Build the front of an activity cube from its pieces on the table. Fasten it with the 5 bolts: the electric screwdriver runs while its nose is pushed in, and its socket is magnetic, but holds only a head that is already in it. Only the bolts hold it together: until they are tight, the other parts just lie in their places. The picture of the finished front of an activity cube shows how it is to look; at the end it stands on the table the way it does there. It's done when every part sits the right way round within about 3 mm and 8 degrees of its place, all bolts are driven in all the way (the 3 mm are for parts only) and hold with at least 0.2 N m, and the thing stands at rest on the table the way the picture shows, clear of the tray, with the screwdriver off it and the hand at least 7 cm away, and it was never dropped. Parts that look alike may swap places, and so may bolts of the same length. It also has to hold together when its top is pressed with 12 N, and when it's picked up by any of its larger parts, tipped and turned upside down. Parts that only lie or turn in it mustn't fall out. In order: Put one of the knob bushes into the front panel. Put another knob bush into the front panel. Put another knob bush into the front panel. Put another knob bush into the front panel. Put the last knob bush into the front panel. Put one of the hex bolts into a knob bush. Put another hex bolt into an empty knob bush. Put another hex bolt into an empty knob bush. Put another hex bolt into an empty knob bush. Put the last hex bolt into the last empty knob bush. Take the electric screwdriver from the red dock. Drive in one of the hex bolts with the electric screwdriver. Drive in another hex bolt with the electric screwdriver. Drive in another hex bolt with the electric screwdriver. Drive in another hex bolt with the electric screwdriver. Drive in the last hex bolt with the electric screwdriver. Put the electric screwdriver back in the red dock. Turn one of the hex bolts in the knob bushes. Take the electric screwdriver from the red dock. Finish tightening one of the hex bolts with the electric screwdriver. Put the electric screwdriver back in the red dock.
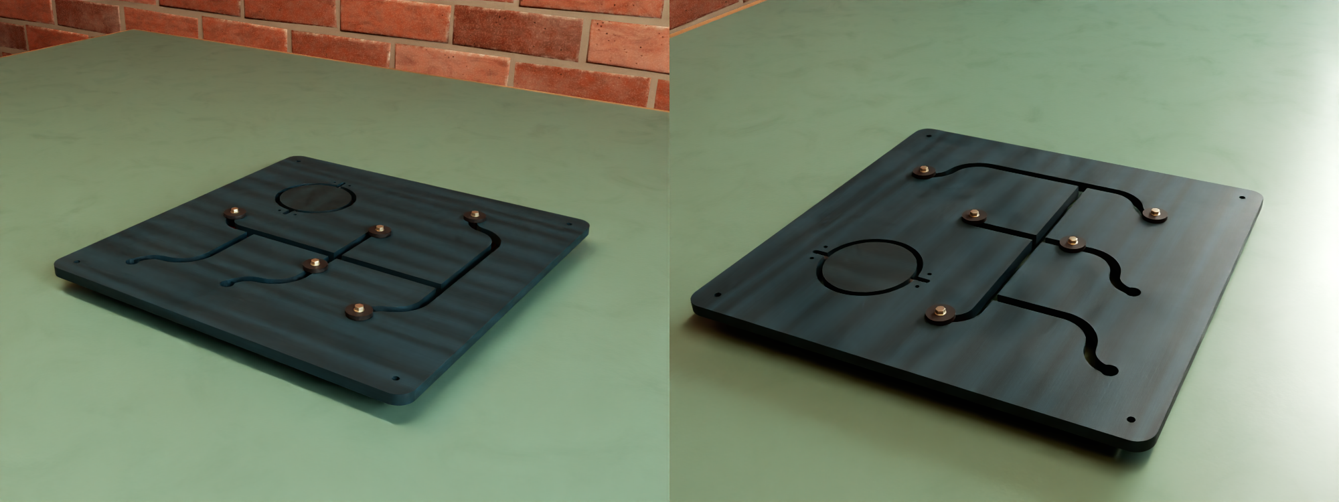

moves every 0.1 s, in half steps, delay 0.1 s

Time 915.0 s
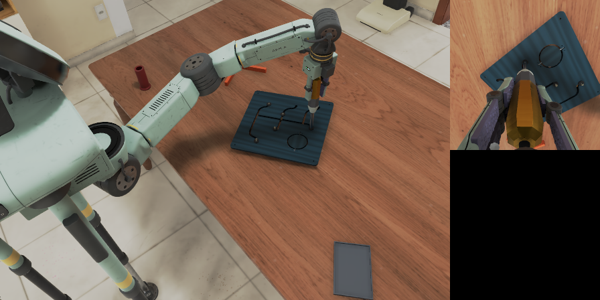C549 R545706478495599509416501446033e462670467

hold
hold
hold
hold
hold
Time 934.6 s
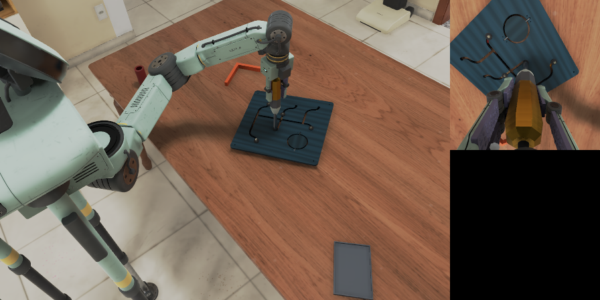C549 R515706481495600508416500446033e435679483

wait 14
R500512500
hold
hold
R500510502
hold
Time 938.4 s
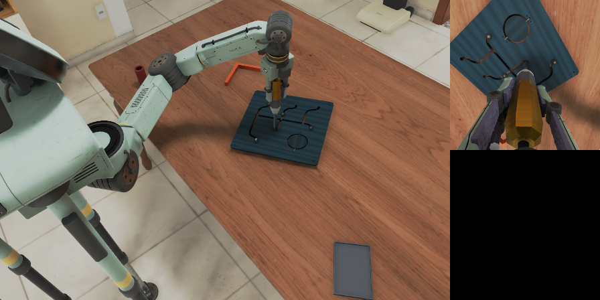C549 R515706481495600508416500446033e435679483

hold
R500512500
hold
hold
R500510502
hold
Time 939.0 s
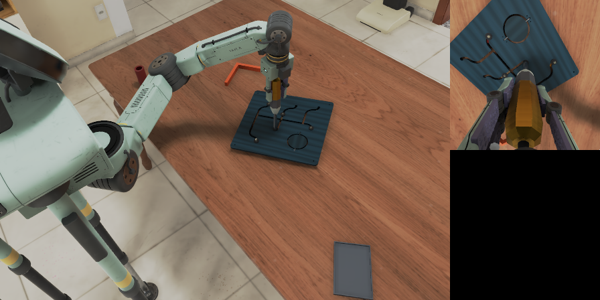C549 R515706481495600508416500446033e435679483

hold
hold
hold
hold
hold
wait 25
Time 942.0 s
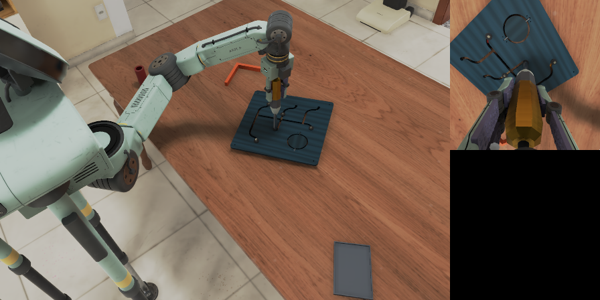C549 R515706481495600508416500446033e435679483

hold
hold
R500512500
hold
hold
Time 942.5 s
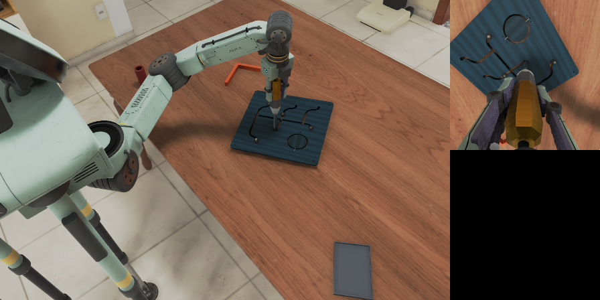C549 R515706481495600508416500446033e435679483

R500510502
hold
hold
hold
R500512500
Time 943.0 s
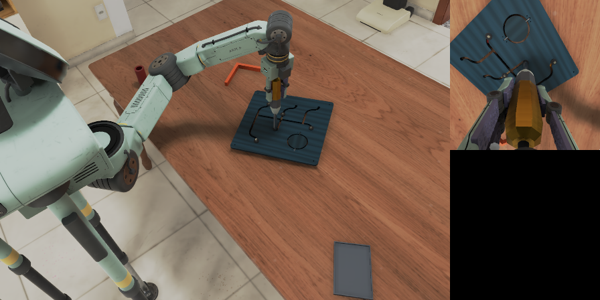C549 R515706481495600508416500446033e435679483

hold
hold
R500510502
hold
hold
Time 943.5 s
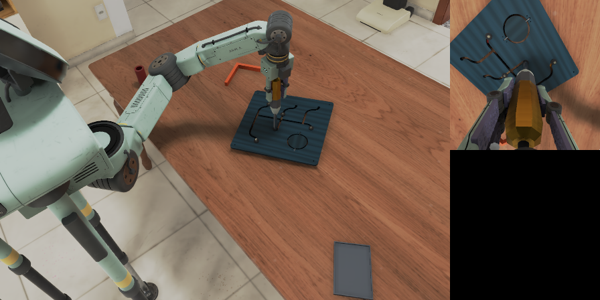C549 R515706481495600508416500446033e435679483

R500512500
hold
hold
R500510502
hold
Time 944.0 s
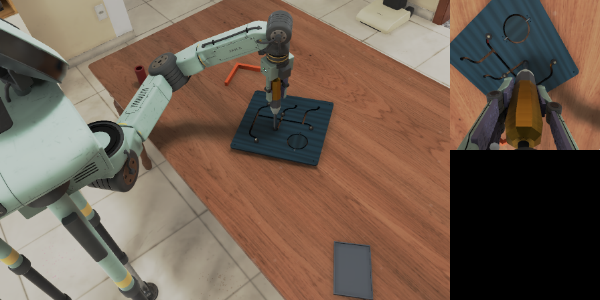C549 R515706481495600508416500446033e435679483

hold
hold
R500512500
hold
hold
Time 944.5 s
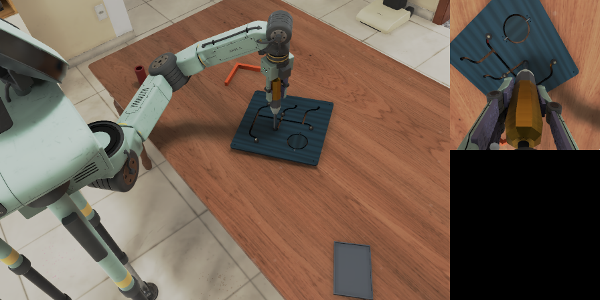C549 R515706481495600508416500446033e435679483

R500510502
hold
hold
hold
R500512500
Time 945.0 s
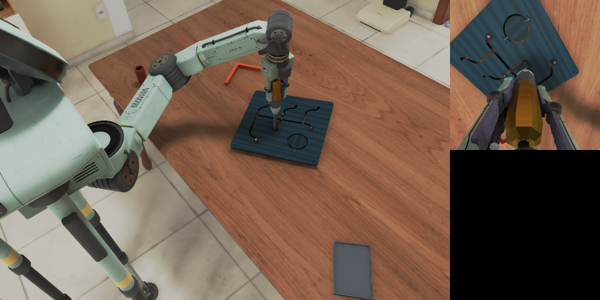C549 R515706481495600508416500446033e435679483

hold
hold
R500510502
hold
hold
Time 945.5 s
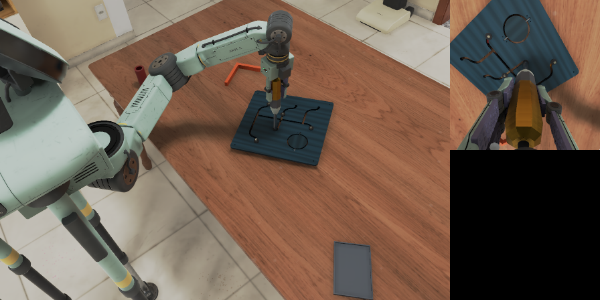C549 R515706481495600508416500446033e435679483

hold
hold
hold
hold
hold
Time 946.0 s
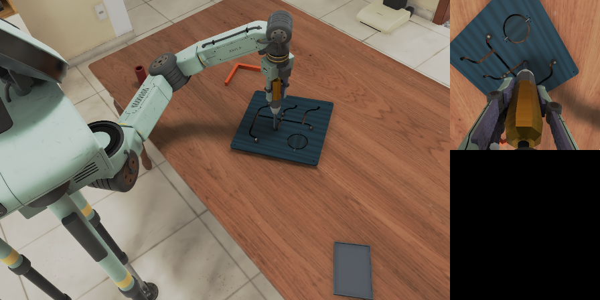C549 R515706481495600508416500446033e435679483

hold
hold
hold
hold
hold
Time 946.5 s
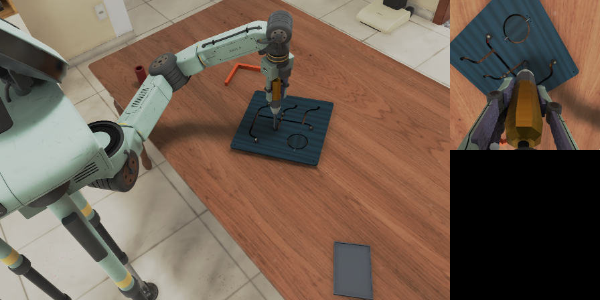C549 R515706481495600508416500446033e435679483

hold
hold
hold
hold
hold
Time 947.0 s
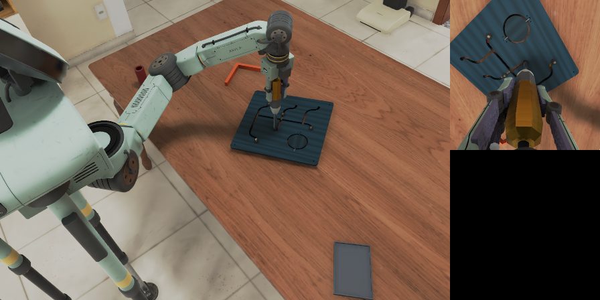C549 R515706481495600508416500446033e435679483

hold
hold
hold
hold
hold
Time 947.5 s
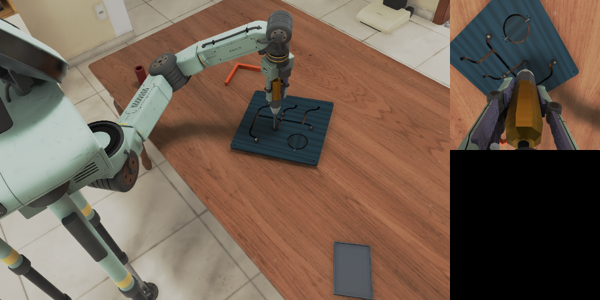C549 R515706481495600508416500446033e435679483

hold
hold
hold
hold
hold
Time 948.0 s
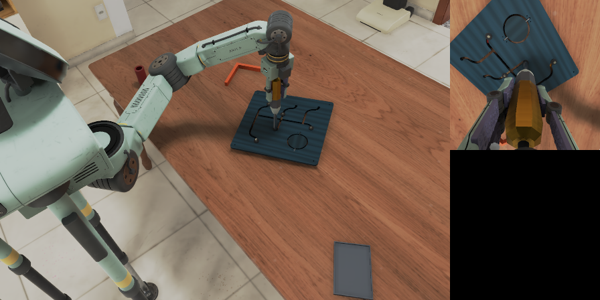C549 R515706481495600508416500446033e435679483

hold
hold
hold
hold
hold
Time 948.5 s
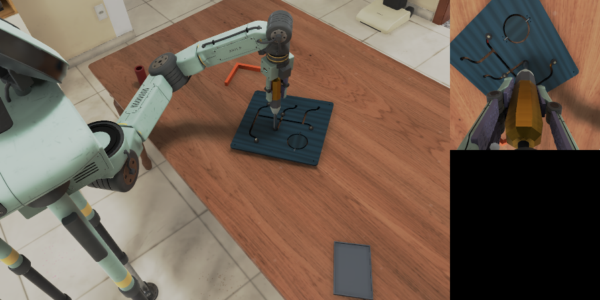C549 R515706481495600508416500446033e435679483

R500512500
hold
hold
R500510502
hold
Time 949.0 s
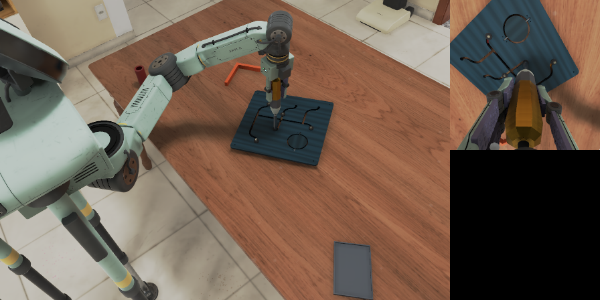C549 R515706481495600508416500446033e435679483

hold
hold
hold
R500512500
hold
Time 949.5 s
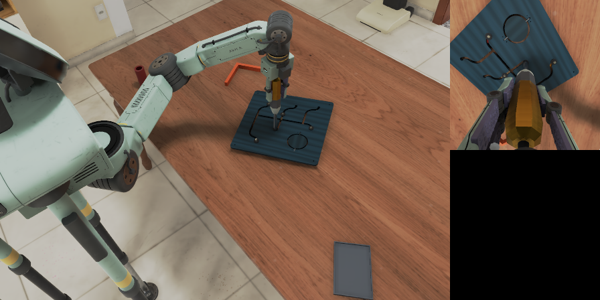C549 R515706481495600508416500446033e435679483

hold
R500510502
hold
hold
hold
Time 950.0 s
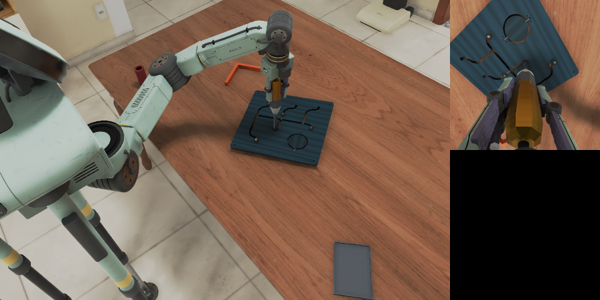C549 R515706481495600508416500446033e435679483

R500512500
hold
hold
R500510502
hold
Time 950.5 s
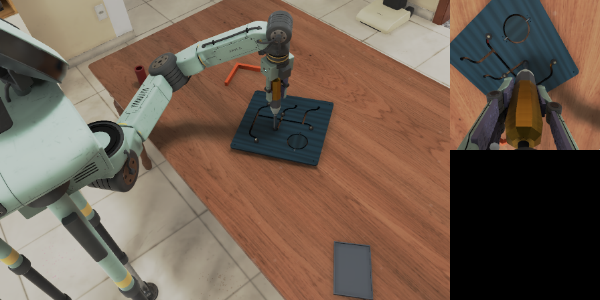C549 R515706481495600508416500446033e435679483

hold
hold
hold
R500512502
hold
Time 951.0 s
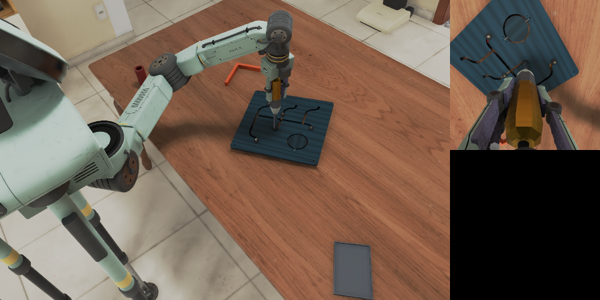C549 R515706481495600508416500446033e435679483

hold
hold
hold
hold
hold
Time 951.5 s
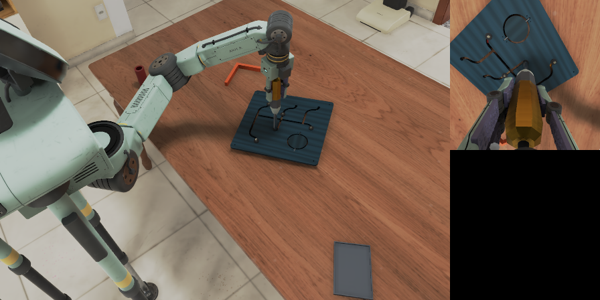C549 R515706481495600508416500446033e435679483

hold
hold
hold
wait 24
R500510500
hold
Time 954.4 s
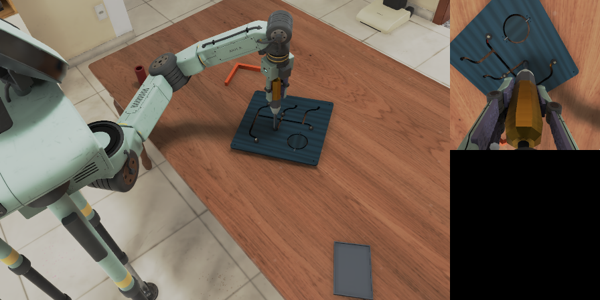C549 R515706481495600508416500446033e435679483

hold
R498512502
hold
R500510502
hold
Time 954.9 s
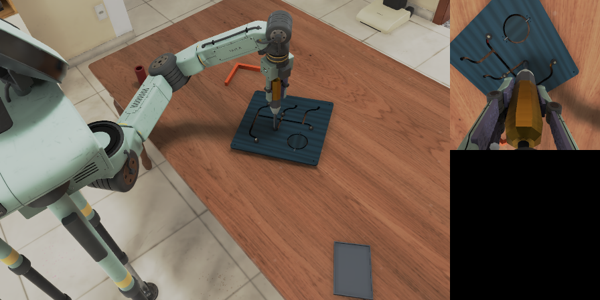C549 R515706481495600508416500446033e435679483

R500512500
hold
hold
R500510502
hold
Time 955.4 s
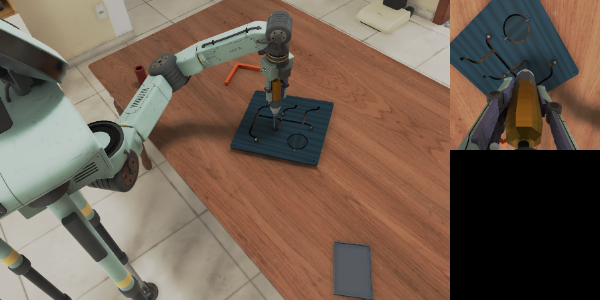C549 R515706481495600508416500446033e435679483

hold
hold
R500512500
hold
hold
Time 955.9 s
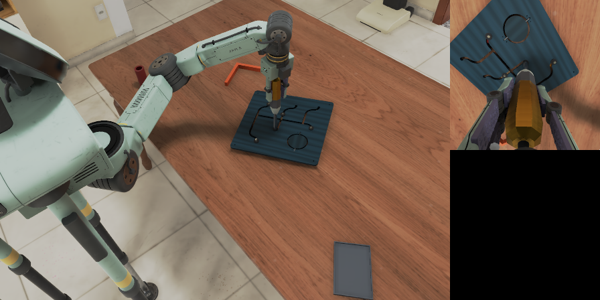C549 R515706481495600508416500446033e435679483

R500510502
hold
hold
R500512500
hold
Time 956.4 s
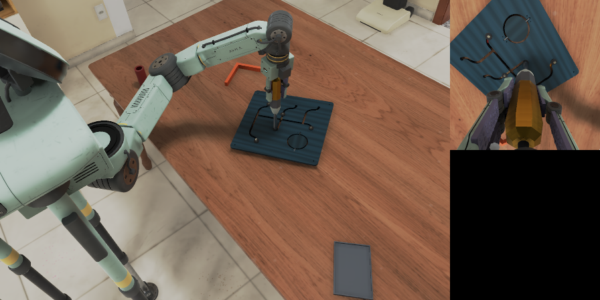C549 R515706481495600508416500446033e435679483

hold
R500510502
hold
hold
hold
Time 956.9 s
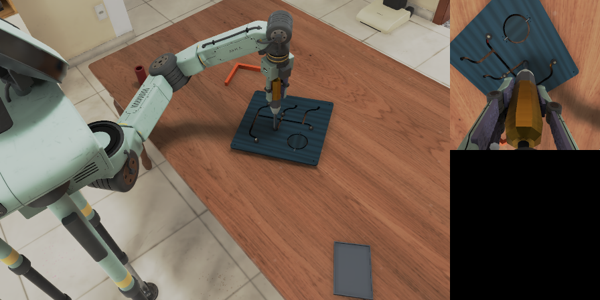C549 R515706481495600508416500446033e435679483

R500512500
hold
hold
R500510502
hold
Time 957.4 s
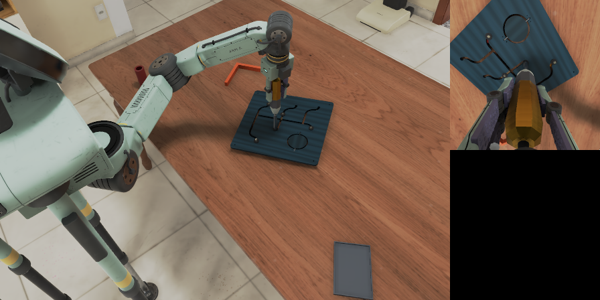C549 R515706481495600508416500446033e435679483

hold
hold
hold
hold
Re494498501
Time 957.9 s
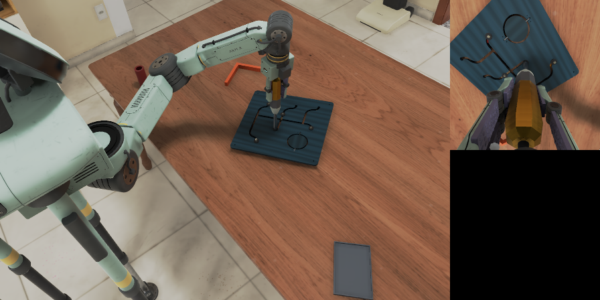C549 R515706481495600508416500446033e435679483

hold
hold
hold
hold
hold
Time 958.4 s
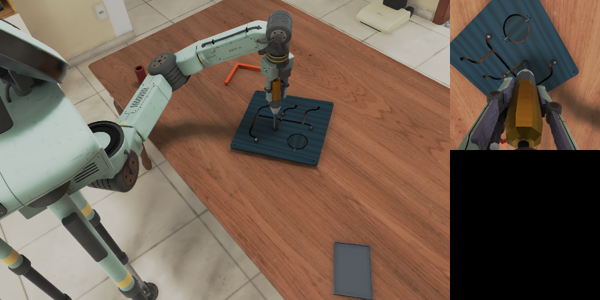C549 R515706481495600508416500446033e435678483

hold
hold
hold
hold
hold
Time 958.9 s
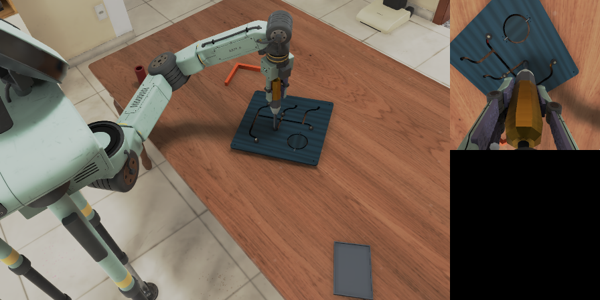C549 R515706481495600508416500446033e435678483

hold
hold
hold
hold
hold
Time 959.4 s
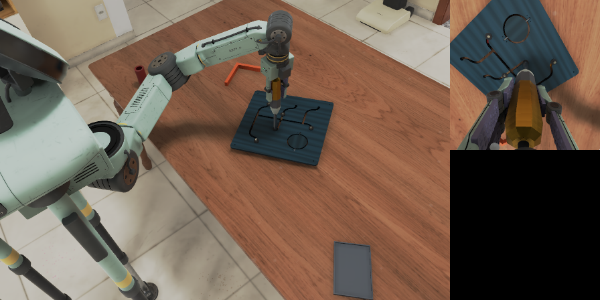C549 R515706481495600508416500446033e435678483

hold
hold
hold
hold
hold
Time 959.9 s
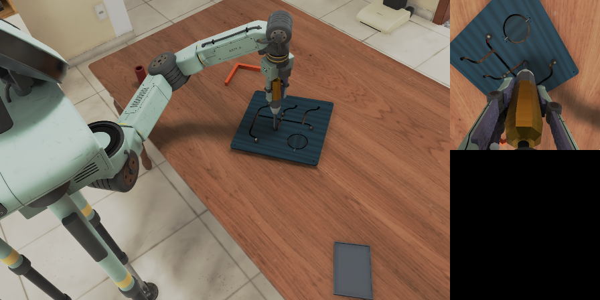C549 R515706481495600508416500446033e435678483

hold
hold
hold
hold
hold
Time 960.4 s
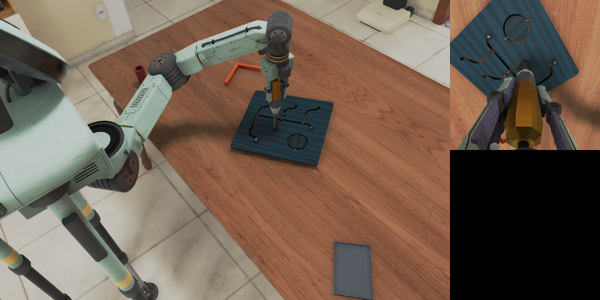C549 R515706481495600508416500446033e435678483

hold
R500512502
hold
hold
hold
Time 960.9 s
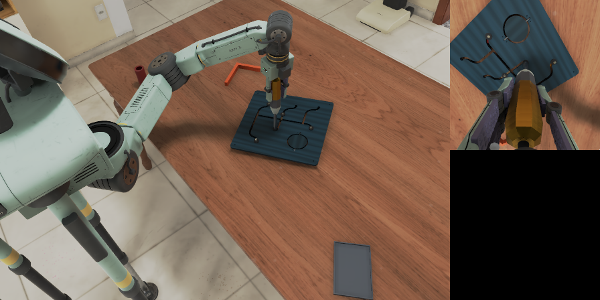C549 R515706481495600508416500446033e435678483

R500510500
hold
R500512502
hold
hold
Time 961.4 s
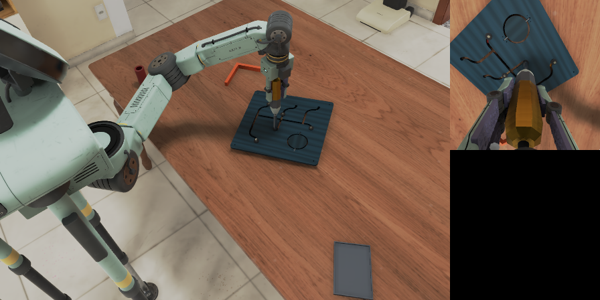C549 R515706481495600508416500446033e435678483

R500510500
hold
hold
R500512502
hold
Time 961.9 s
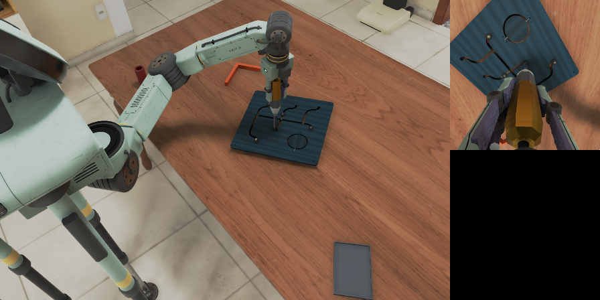C549 R515706481495600508416500446033e435678483

hold
hold
hold
R500510500
hold
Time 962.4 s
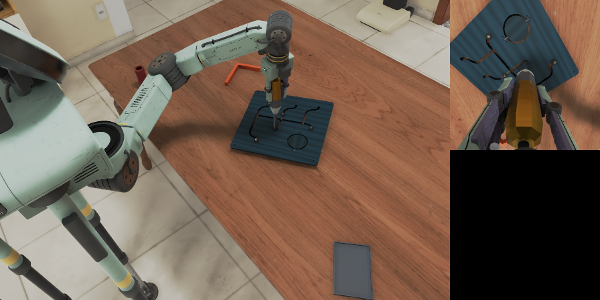C549 R515706481495600508416500446033e435678483

hold
R500512502
hold
hold
hold
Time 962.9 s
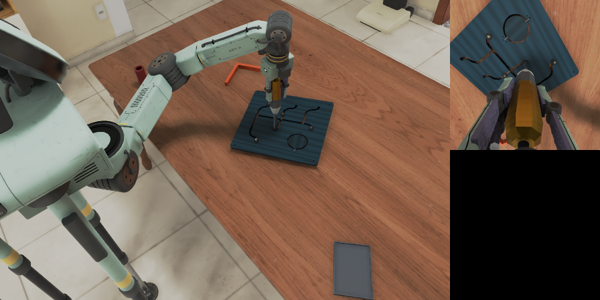C549 R515706481495600508416500446033e435678483

hold
R500510500
hold
hold
R500512502
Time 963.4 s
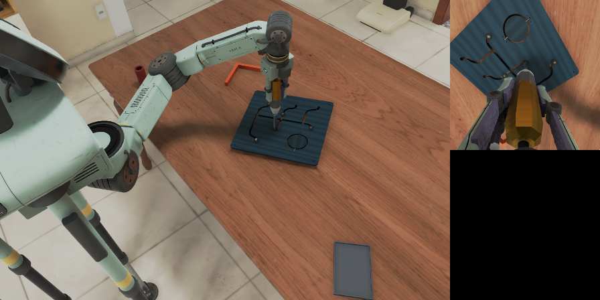C549 R515706481495600508416500446033e435678483

hold
hold
hold
hold
hold
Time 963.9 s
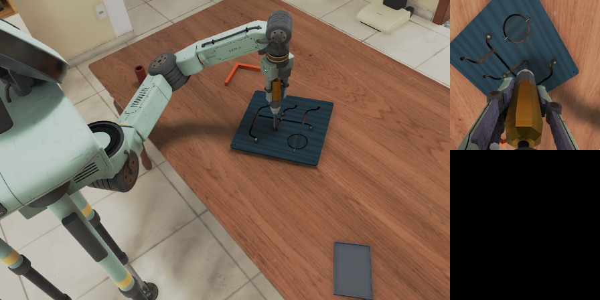C549 R515706481495600508416500446033e435678483

hold
hold
hold
hold
hold
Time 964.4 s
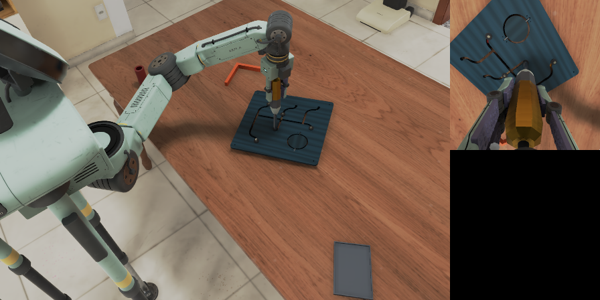C549 R515706481495600508416500446033e435678483

hold
hold
hold
hold
hold
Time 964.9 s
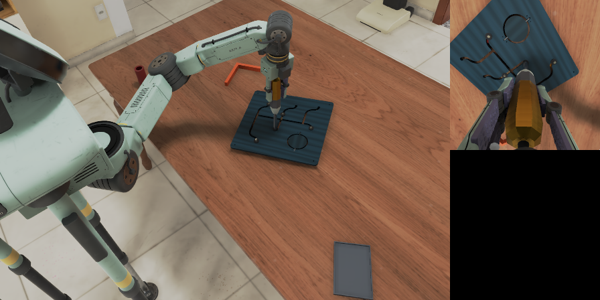C549 R515706481495600508416500446033e435678483

hold
hold
hold
hold
hold
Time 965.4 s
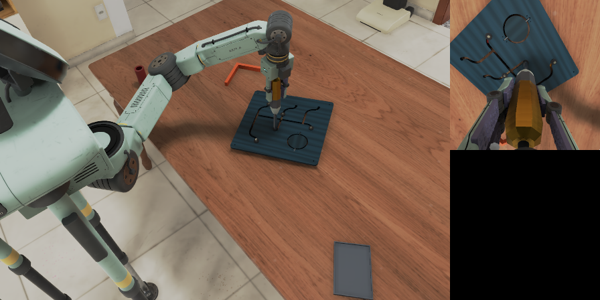C549 R515706481495600508416500446033e435678483

hold
hold
hold
hold
hold
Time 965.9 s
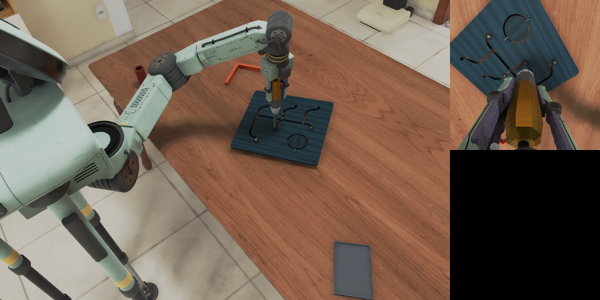C549 R515706481495600508416500446033e435678483

hold
hold
hold
hold
hold
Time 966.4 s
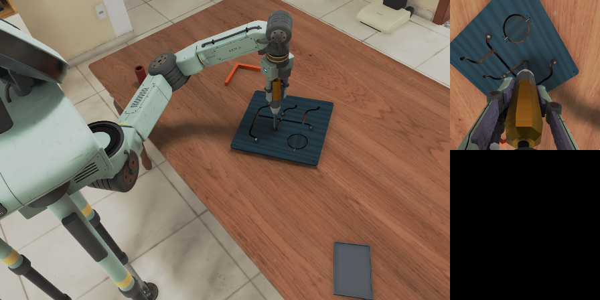C549 R515706481495600508416500446033e435678483

hold
hold
hold
hold
hold
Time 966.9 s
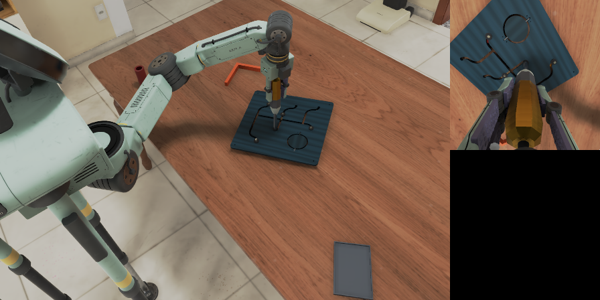C549 R515706481495600508416500446033e435678483

hold
hold
hold
hold
hold
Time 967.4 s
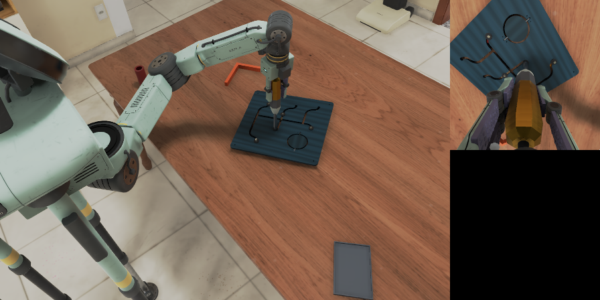C549 R515706481495600508416500446033e435678483

hold
hold
hold
hold
hold
